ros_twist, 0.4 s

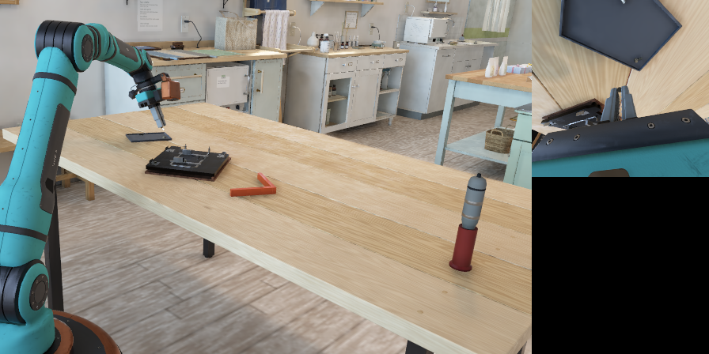R 801 418 829, 15 -40 -90, 94 35 0, 6. Base. Camera -366 -1097 1297, 72 62 -32, 67 -74 7

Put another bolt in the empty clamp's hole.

twist: {linear: {x: -0.049, y: -0.216, z: 0.020}, angular: {x: 0.61, y: 0.27, z: 0.18}}
gripper: {position: 0.000}
cmd_vel: {linear: {x: 0.000, y: 0.000}, angular: {z: 0.000}}
